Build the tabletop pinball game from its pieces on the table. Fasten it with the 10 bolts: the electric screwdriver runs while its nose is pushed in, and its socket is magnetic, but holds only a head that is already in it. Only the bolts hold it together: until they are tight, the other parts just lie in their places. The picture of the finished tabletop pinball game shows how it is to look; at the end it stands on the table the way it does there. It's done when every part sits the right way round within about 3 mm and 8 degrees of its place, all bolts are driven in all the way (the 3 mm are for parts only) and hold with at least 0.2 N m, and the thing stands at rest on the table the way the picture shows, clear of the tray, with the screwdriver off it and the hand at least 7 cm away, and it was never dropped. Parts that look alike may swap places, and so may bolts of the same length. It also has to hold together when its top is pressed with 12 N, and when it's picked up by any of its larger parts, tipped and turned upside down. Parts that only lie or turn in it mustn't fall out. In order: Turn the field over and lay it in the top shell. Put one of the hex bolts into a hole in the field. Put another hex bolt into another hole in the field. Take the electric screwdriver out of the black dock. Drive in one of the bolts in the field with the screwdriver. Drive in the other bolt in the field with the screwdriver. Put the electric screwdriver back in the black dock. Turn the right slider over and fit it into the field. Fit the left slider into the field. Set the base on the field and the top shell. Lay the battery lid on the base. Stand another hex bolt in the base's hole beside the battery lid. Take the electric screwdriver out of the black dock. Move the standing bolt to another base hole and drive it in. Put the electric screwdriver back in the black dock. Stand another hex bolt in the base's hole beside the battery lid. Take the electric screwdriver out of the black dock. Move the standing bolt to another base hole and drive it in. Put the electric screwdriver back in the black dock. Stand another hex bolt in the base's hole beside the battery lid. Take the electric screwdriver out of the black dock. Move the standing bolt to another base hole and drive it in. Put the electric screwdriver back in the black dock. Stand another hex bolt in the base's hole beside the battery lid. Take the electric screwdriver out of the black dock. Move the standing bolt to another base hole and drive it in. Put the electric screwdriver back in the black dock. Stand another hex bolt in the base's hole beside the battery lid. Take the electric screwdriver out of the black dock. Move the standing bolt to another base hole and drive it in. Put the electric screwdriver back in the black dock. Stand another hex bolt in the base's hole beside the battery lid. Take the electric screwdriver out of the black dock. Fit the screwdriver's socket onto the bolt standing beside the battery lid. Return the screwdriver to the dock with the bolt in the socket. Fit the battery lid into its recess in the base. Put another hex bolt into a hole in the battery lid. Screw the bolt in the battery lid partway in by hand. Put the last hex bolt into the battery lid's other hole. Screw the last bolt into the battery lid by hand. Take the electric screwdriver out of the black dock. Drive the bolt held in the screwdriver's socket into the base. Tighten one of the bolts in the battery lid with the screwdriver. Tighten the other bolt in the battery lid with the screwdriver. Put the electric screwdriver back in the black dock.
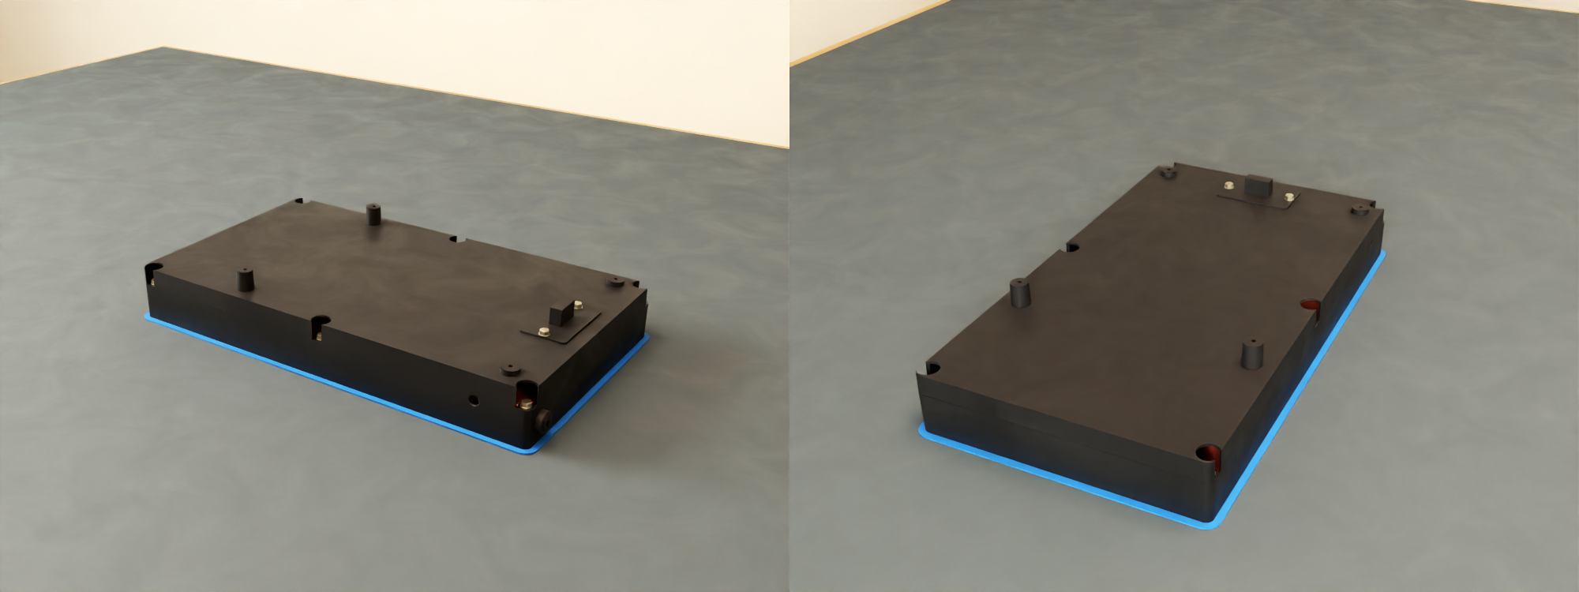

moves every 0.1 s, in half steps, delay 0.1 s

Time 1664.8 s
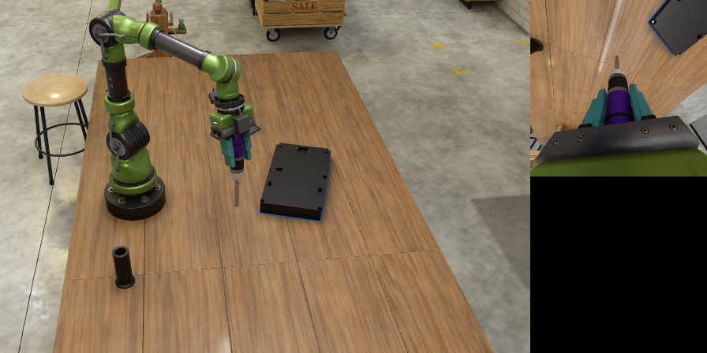C537 R489715548513597481579501562039e412650594

R464498455500536500500
R460498455500536500500
R457498457500538500500
R457498457500538500500
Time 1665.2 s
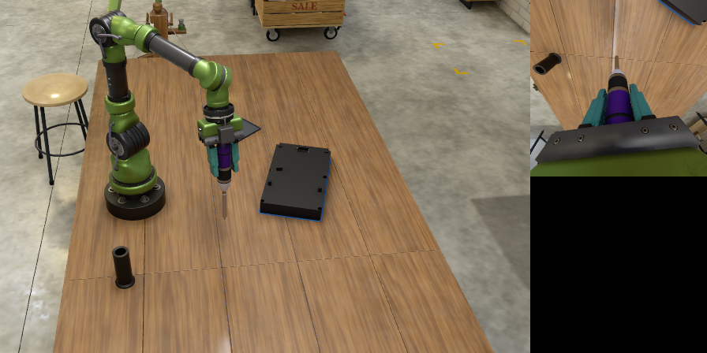C537 R481714537508597479593501537039e412650593

R459498457500536500500
R460498455500536500500
R459500457499538502500
R457500459499538502500
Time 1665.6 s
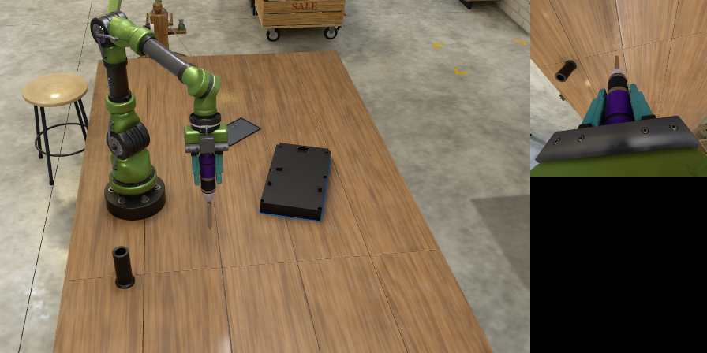C537 R471715528501597478600501509039e413650592

R454498460498538499500
R452498461498538499500
R448500464500536500500
R449500471500536500500
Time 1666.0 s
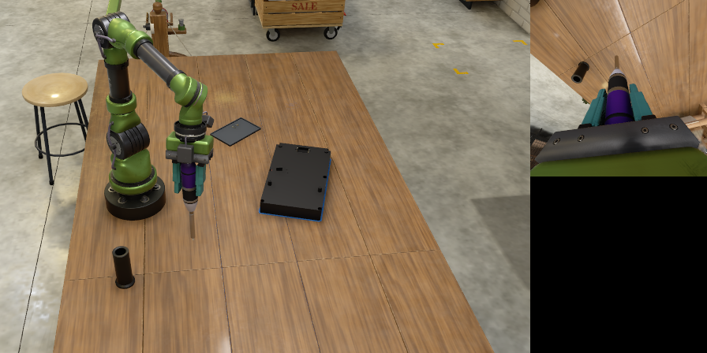C537 R461715519495597478598501480039e414650591

R446498478500538500500
R442496483500538500500
R442494492500538500500
R441492502500538500500
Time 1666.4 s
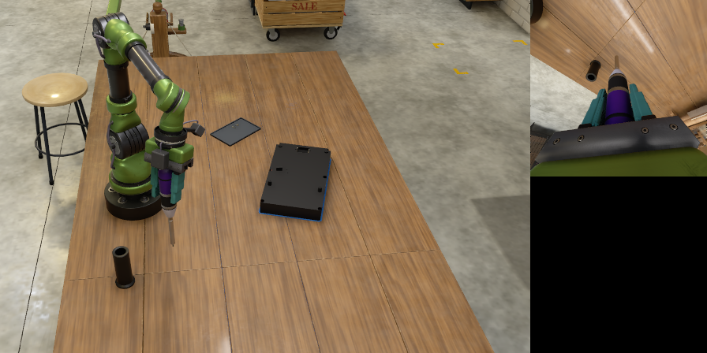C537 R449715514489597480588501453039e414650591

R437490511499536502500e474502515
R436492517500536500500
R434496514500534500500
R430498507500530500500
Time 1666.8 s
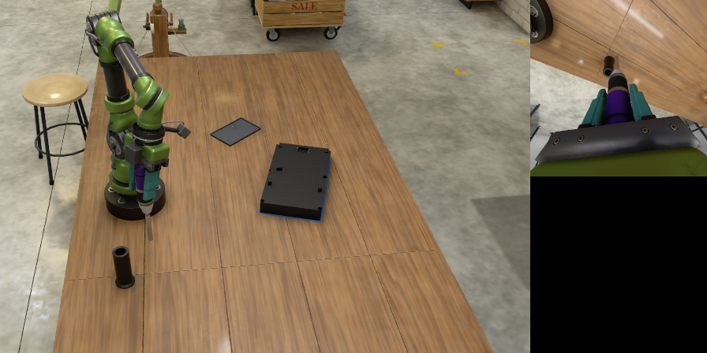C537 R435713517484597484572500430039e409650594

R437500499500520500500e483502507
R448502485500510500500
R463504479
R475502481
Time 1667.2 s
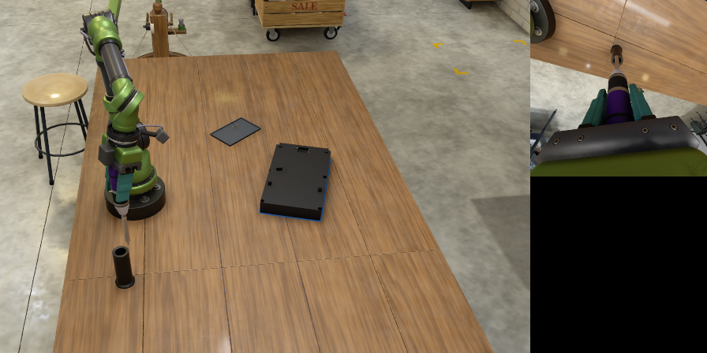C537 R422714515482597486562500421039e405651596

R485500487499500502500
hold
hold
hold
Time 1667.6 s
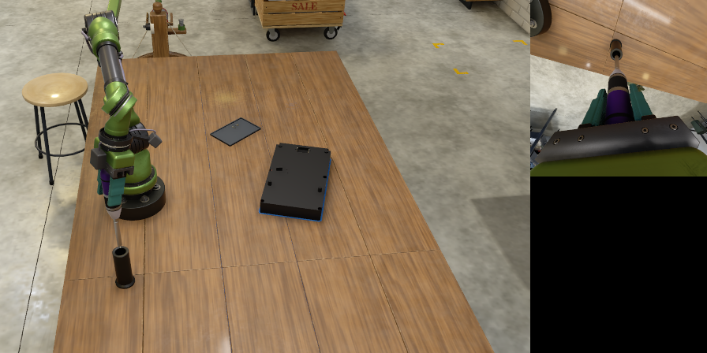C537 R419715513481597486562501421039e407651595

hold
hold
hold
hold
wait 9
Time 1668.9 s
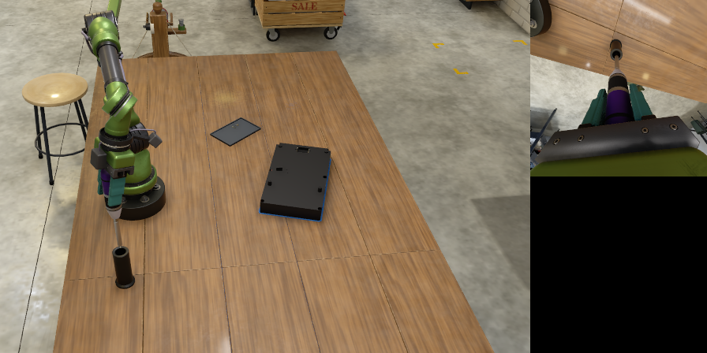C537 R419715513481597486562501421039e407651595

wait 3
R500500500
R496506499501500498500
R493518496
R495540496
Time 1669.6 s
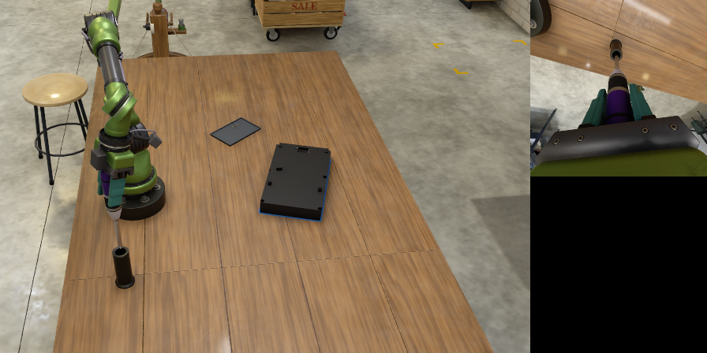C537 R419715513482597486562501421039e407651594

R498560499
R497568501
R500566500
R503558499
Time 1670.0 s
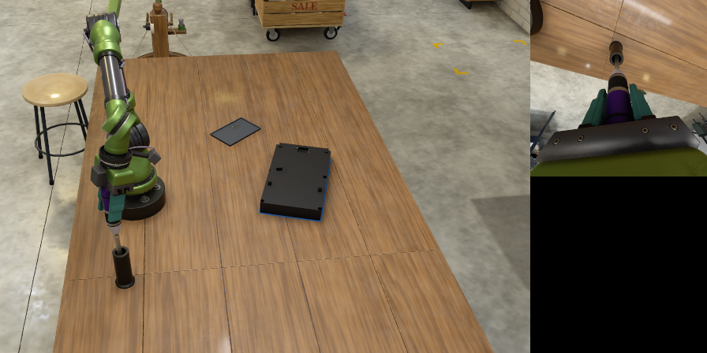C537 R418728512482597486562500421039e409650592

R504548499
R504536501
R501524503
R500514500
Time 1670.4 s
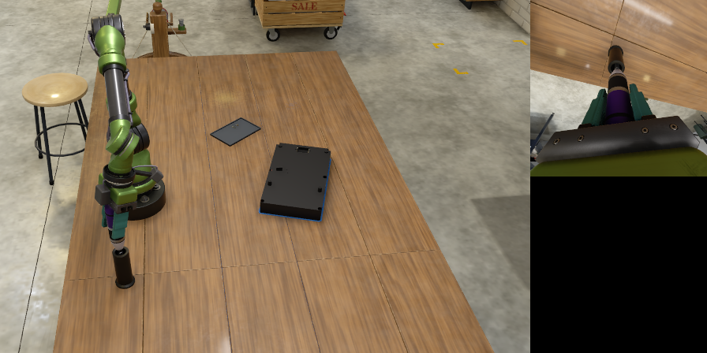C537 R419739512482597486562500421039e412650589

R500508500
R500504500
R501500503
R501500504
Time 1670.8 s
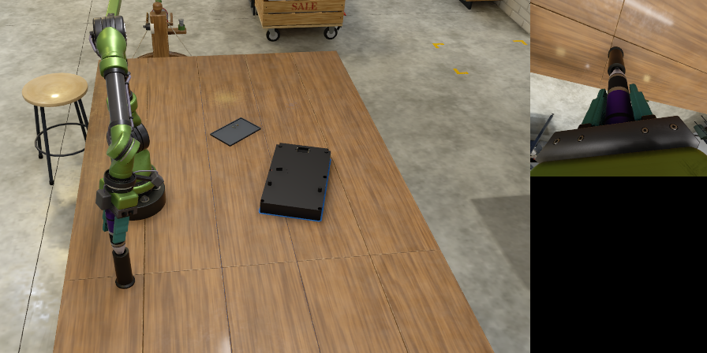C537 R418742512482597486562500421039e413650587

R499500504
R497500501
R494500498
R497500495
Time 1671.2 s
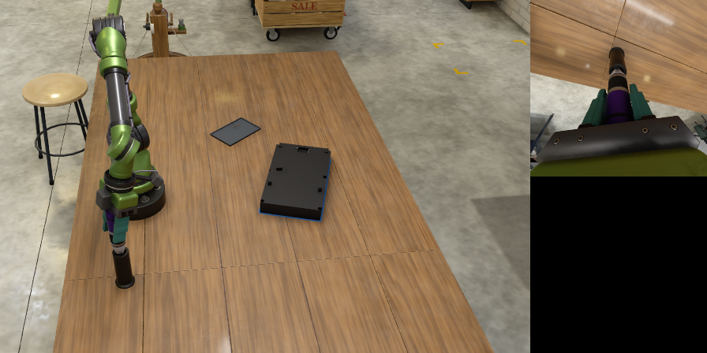C537 R418742513482597486562500421039e413650588

R502498494
R504498495
R505500497500500500500
R504500501
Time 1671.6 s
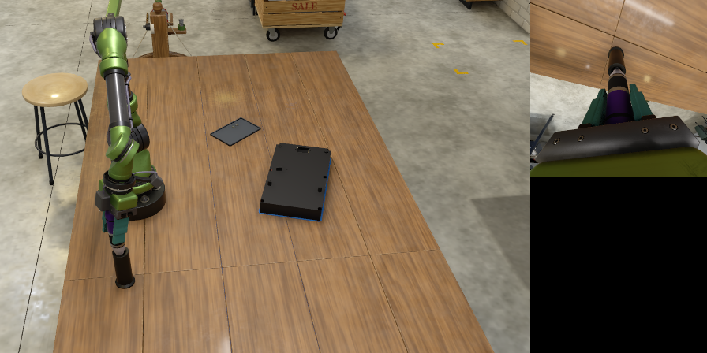C537 R418742512482598487562501421039e414650587

R501500504
R498500506
R495500503
R494500498
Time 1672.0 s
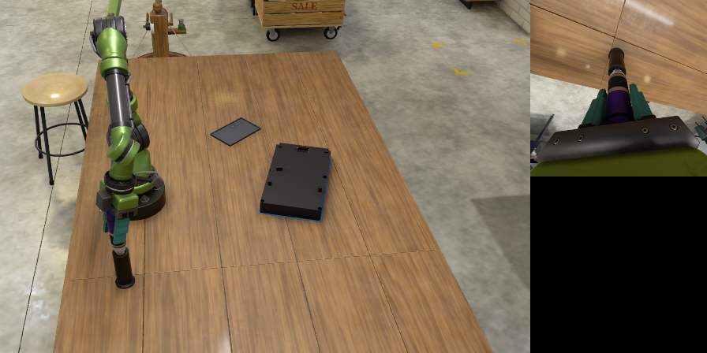C537 R419743512482598487562501421039e413650587

R497500497
R499502497
R501504498
hold
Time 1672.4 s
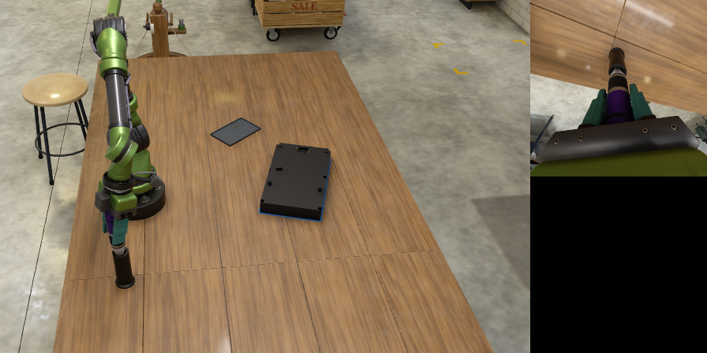C537 R418743512483598487562501421039e414650587

R500500500
hold
hold
hold
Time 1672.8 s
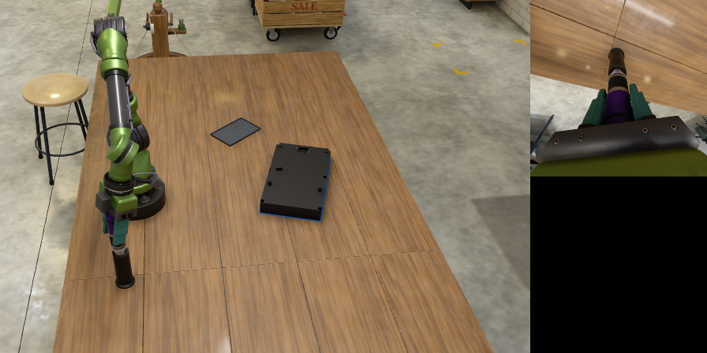C537 R418744512483598487562501421039e414650587

hold
hold
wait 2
R500502500500500500521
hold
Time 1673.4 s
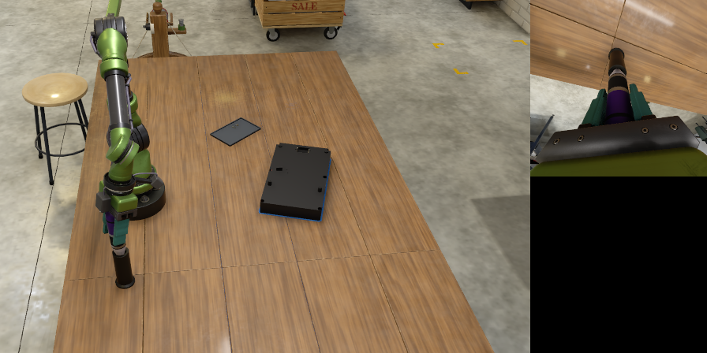C537 R418744512483598487562501421039e414650587

hold
hold
hold
hold
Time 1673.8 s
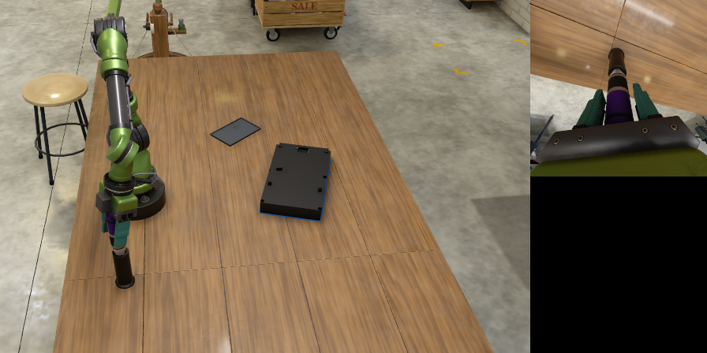C537 R418744512483598487562501421057e414650587

R500500500
hold
hold
hold
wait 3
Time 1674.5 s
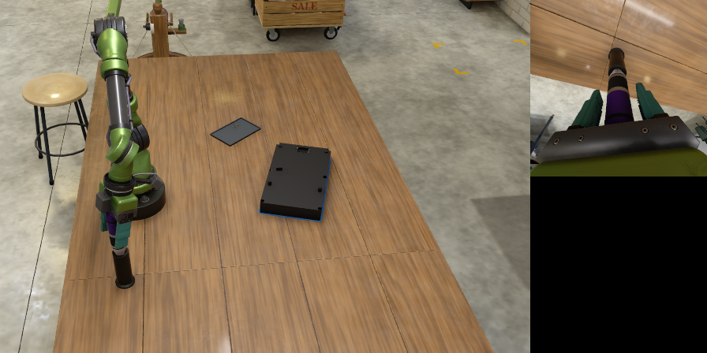C537 R418744512483598487562501421060e414650587

hold
hold
hold
hold
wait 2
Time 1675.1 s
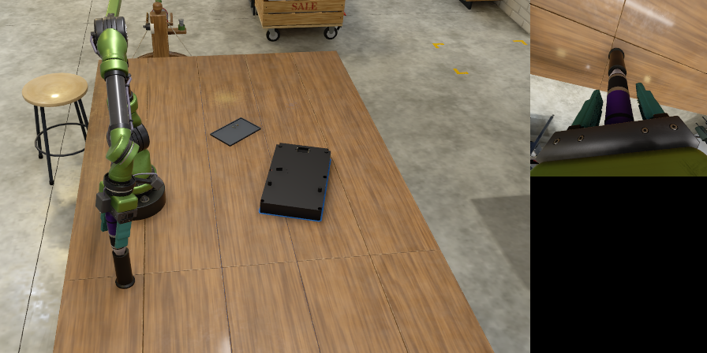C537 R418744512483598487562501421060e414650587

hold
hold
hold
hold
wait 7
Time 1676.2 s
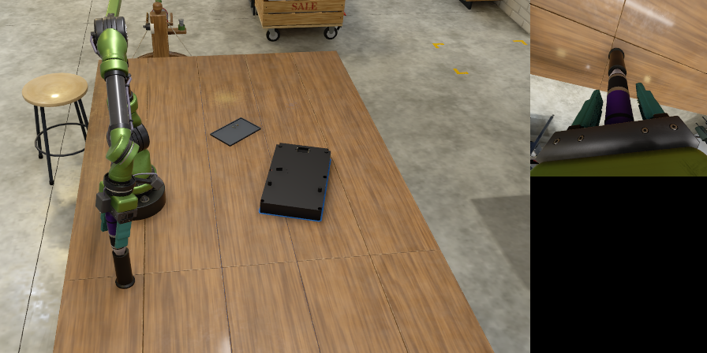C537 R418744512483598487562501421060e414650587

hold
hold
hold
hold
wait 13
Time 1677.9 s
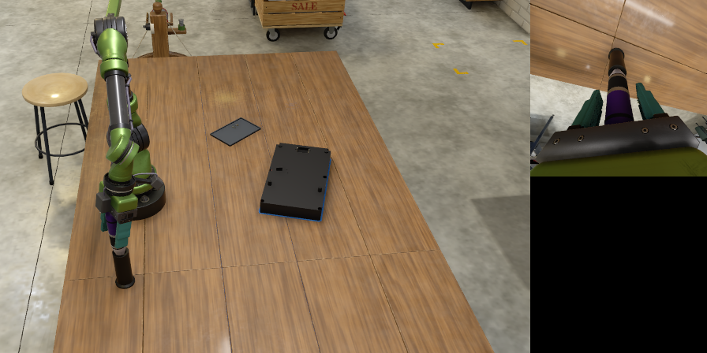C537 R418744512483598487562501421060e414650587

hold
hold
hold
hold
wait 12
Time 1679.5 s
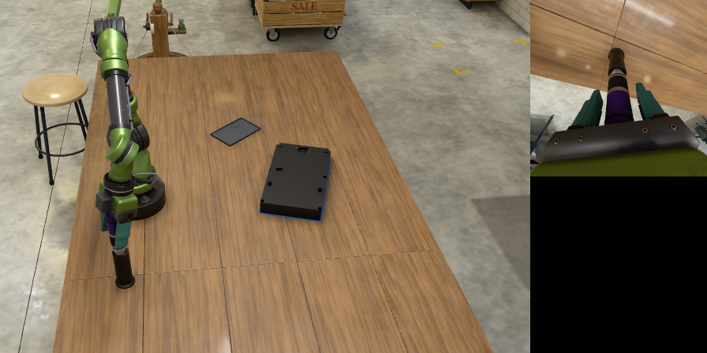C537 R418744512483598487562501421060e414650587

hold
hold
hold
hold
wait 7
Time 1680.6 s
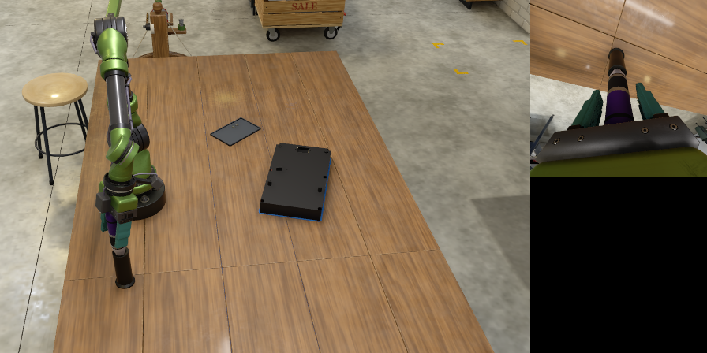C537 R418744512483598487562501421060e414650587

hold
hold
hold
hold
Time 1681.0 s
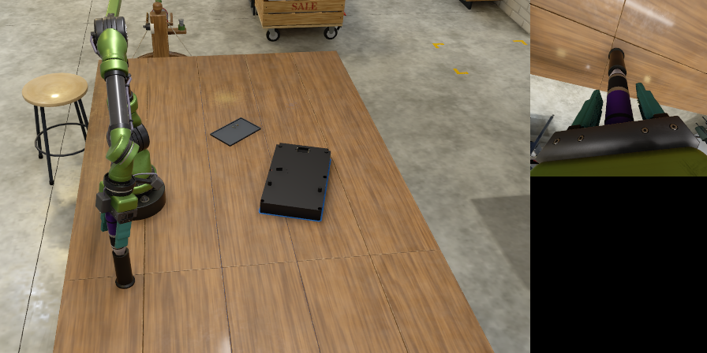C537 R418744512483598487562501421060e414650587

hold
hold
hold
hold
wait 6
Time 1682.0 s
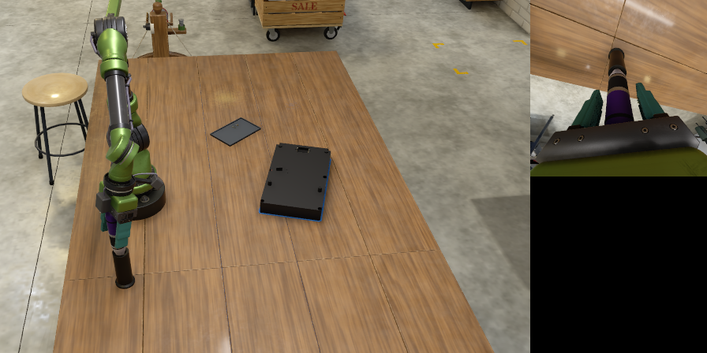C537 R418744512483598487562501421060e414650587

hold
hold
hold
hold
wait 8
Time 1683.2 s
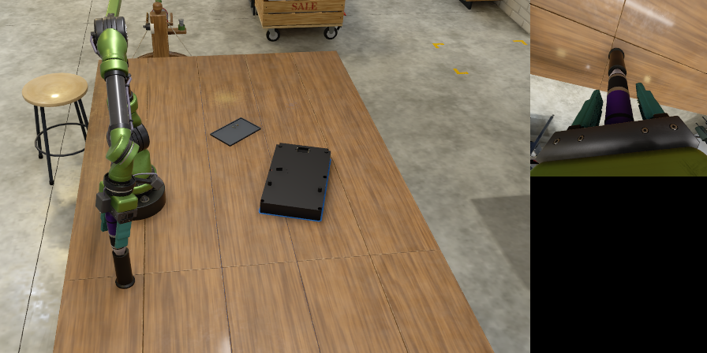C537 R418744512483598487562501421060e414650587

hold
hold
hold
hold
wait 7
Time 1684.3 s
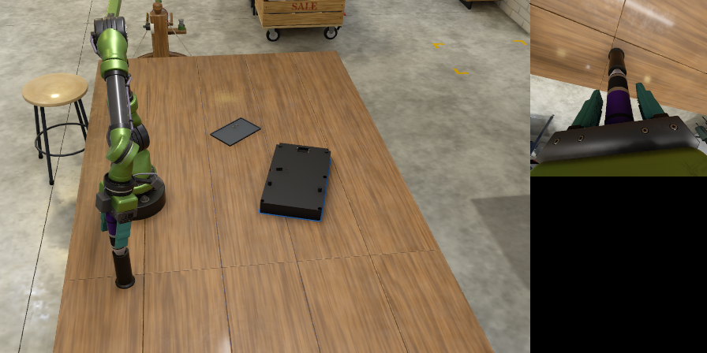C537 R418744512483598487562501421060e414650587

R502496501
R507484504
R515468511
R524452516
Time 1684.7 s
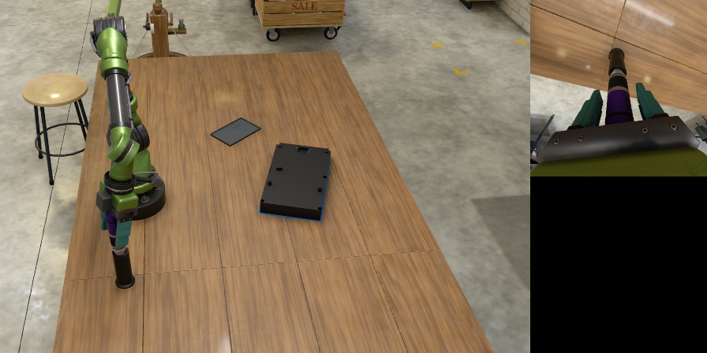C537 R419742513483598487562501421060e413650587

R533438521
R545424523
R557428519502502501460
R575456501503506499500
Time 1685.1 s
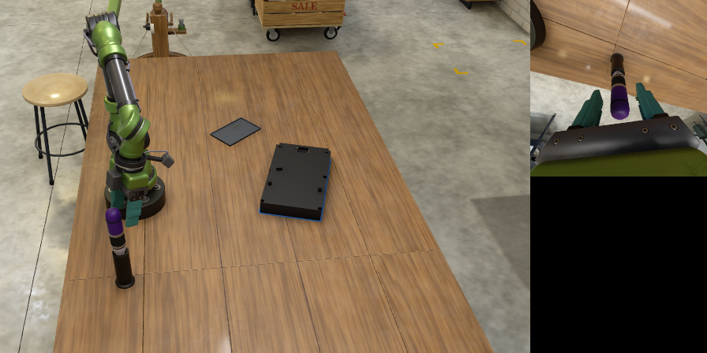C537 R426729517483598487562500421060e407651594

R591488485503510499500
R602512485503512497500
R604526496502514494500
R601530520502514494500
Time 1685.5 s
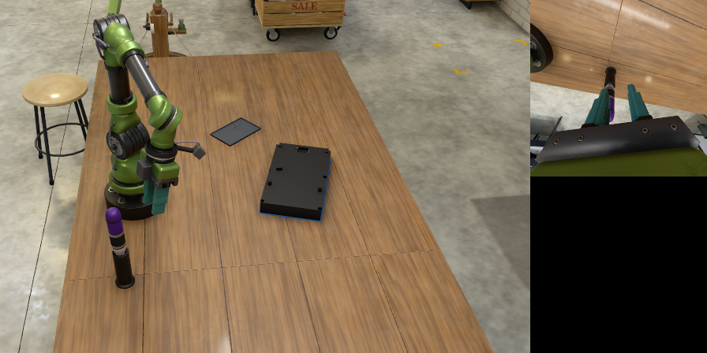C537 R445724516483598490556501417026e416650587

R593530543502514494500
R585530557502514494500
R578530565502514494500
R571530572501514496500
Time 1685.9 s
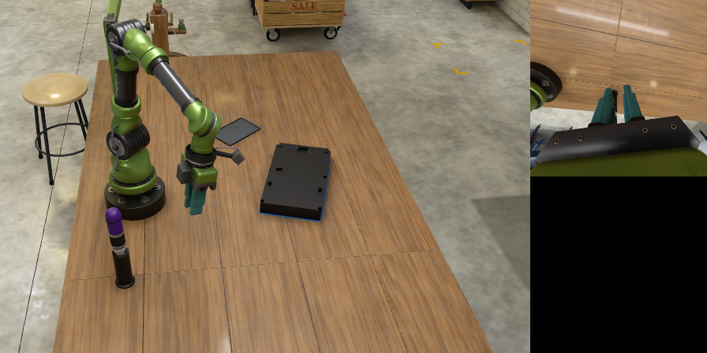C537 R466731524486599493547501412020e424651583

R570530577501514496500
R568528581502514494500
R565524584502514494500
R557518590502516494500
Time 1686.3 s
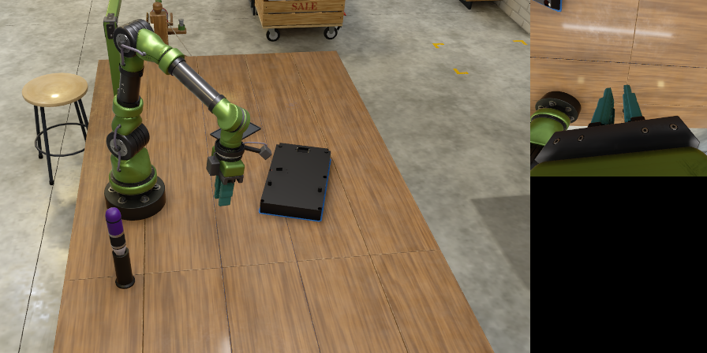C537 R481737541488599495537500407020e428652584

R549508596502516494500
R542502598502514494500
R539500599502514494500
R537502600502516494500
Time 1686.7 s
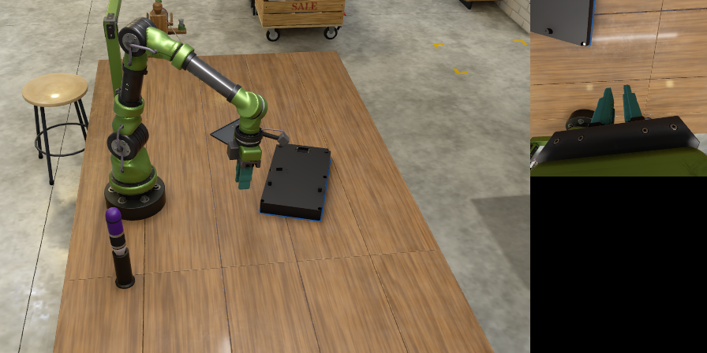C537 R492739562491600497527500404020e430652587

R536506602502514494500
R537512600502514494500
R535520600502514494500
R530530596501514496500
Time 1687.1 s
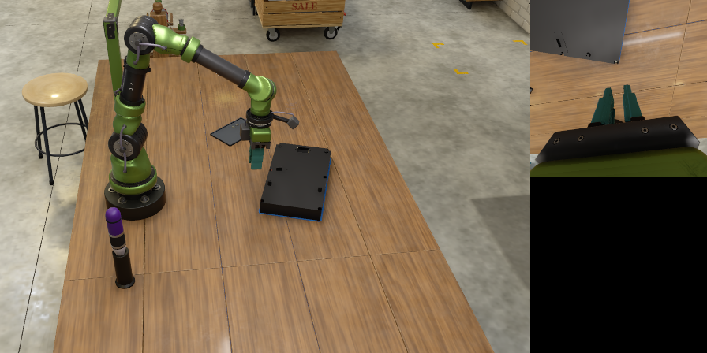C537 R500741584495600499516500401020e432652590

R529538591501512496500
R530546588501510496500
R532552582501510496500
R529550566499508496500e540520551
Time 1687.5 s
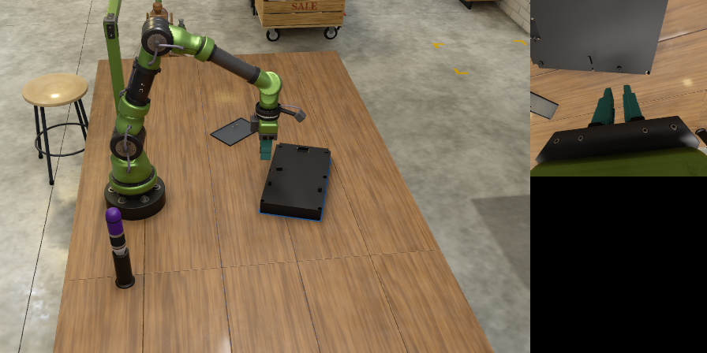C537 R507749605498600500507500400020e441655594

R525544552499506496500e528520568
R519542538501504496500e521520557
R512540523
R506532513e516514522
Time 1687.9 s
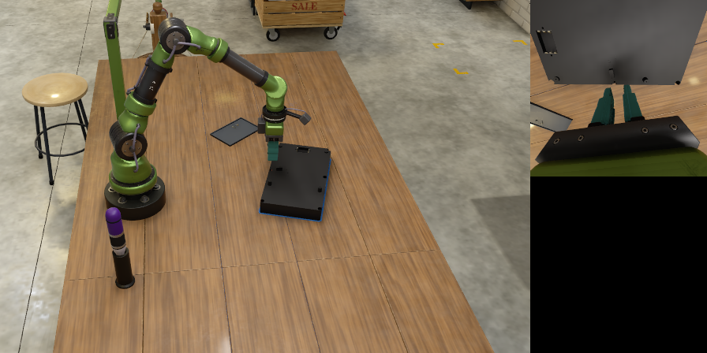C537 R512760617500600500502500400020e449660605

R503524505
R500512500
hold
R500500500
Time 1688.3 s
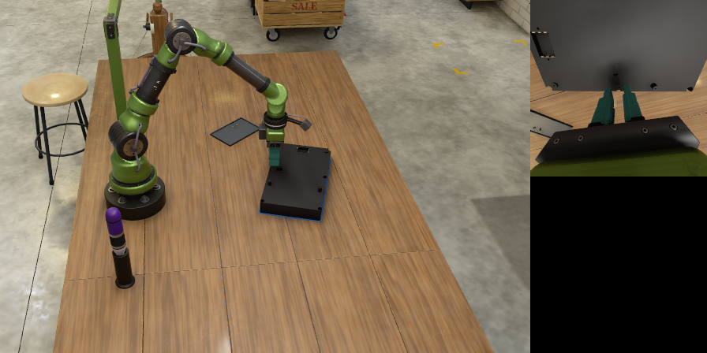C537 R513765619500600500501500400020e451662608

hold
hold
hold
hold
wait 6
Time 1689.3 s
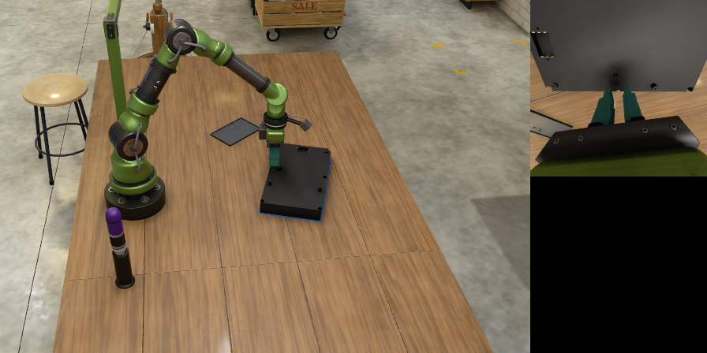C537 R513765619500600500501500400020e451662608

hold
hold
hold
hold
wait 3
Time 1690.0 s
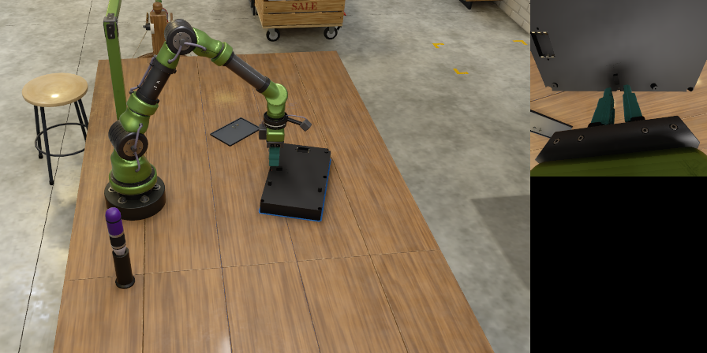C537 R513765619500600500501500400020e451662608

hold
hold
hold
hold
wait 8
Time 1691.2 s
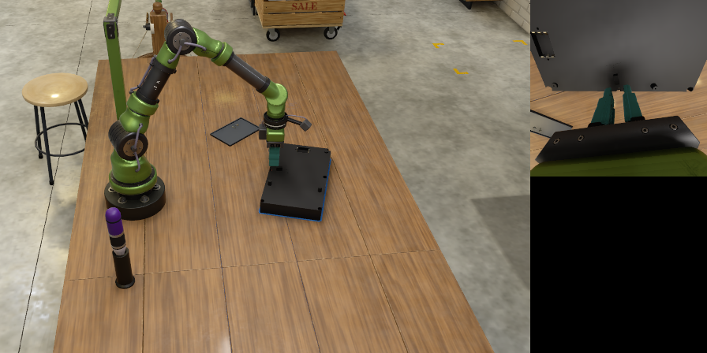C537 R513765619500600500501500400020e451662608

hold
hold
hold
hold
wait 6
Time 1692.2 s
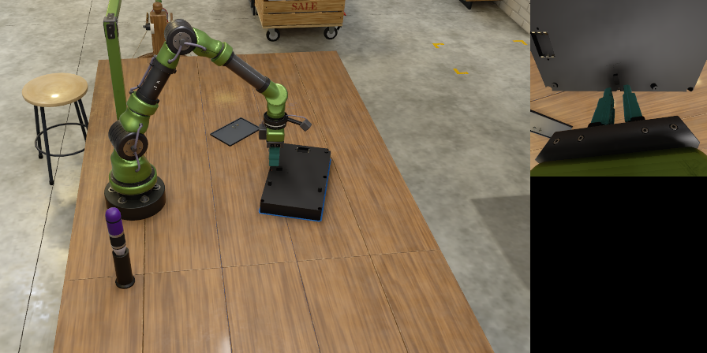C537 R513765619500600500501500400020e451662608

hold
hold
hold
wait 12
R503502499500506500494
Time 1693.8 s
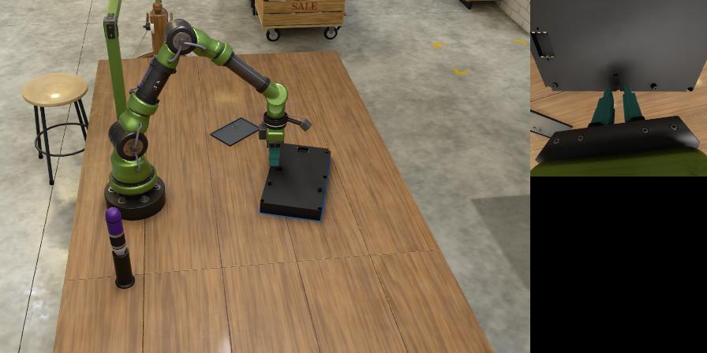C537 R513765619500600500501500400020e451662608

R509508497500520500500e504512533
R516516497500532500500e506524561
R518522495500540500504e510534573
R517524493500540500500e510536566
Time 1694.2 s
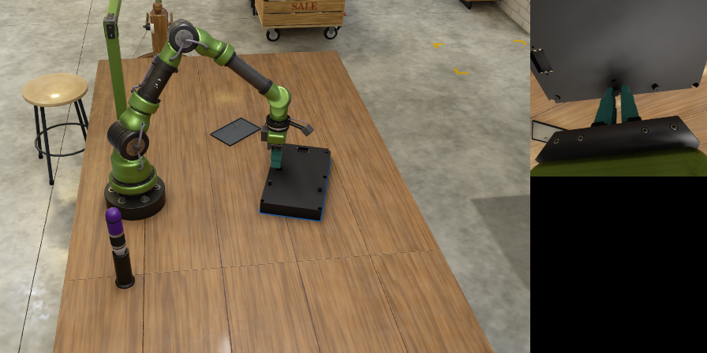C537 R515767618500600501484501401014e452664615

R509520499500524500500
R500518500e504512520
R494520500
R493522502497500501500
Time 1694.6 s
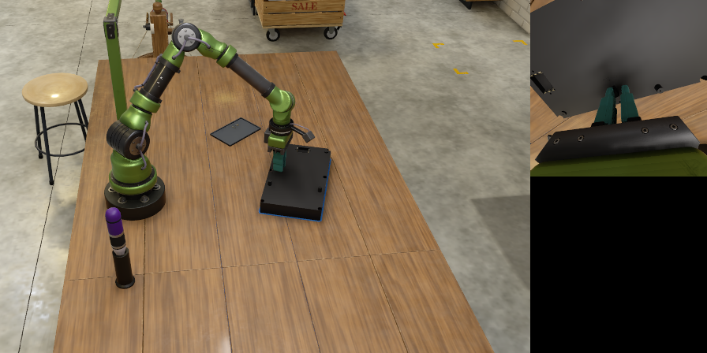C537 R517769618501600501469501405014e453669624

Re506512515
hold
hold
hold
